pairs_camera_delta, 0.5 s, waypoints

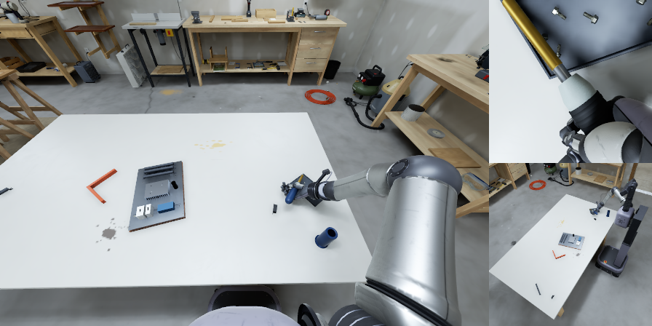R 176 88 730, -80 -43 42, -7 75 65, 0, tips 14 55 98, 18 60 105, 4 33 102, -10 44 101. Base. Head 0 50. Camera 1433, 0 -65 -76

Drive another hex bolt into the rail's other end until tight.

position x=+4 y=-5 z=-2 rotation rx=+2.5 ry=-2.1 rz=+3.8 thumb thumb_x=+3 thumb_y=+17 thumb_z=-11 index index_x=+0 index_y=-7 index_z=-1 middle middle_x=+1 middle_y=-6 middle_z=-3 ring ring_x=+0 ring_y=+0 ring_z=+0 | base forward=+0 left=+0 turn_left=+0.0
